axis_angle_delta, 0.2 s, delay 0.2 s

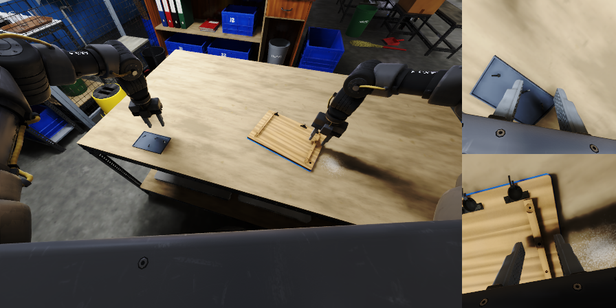R 526 -408 39, -1 1 -100, -61 -79 0, 44. L 634 314 64, -1 0 -100, 10 -99 0, 46. Base. Camera 121 -4 579, 54 -3 -84, -5 -100 0

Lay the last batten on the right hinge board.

right position: 0.0 0.0 2.5; rotation: 0.76 0.59 0.27 0.1; gripper: 4.6
left position: 0.0 0.0 0.0
base: 0.0 0.0 0.0
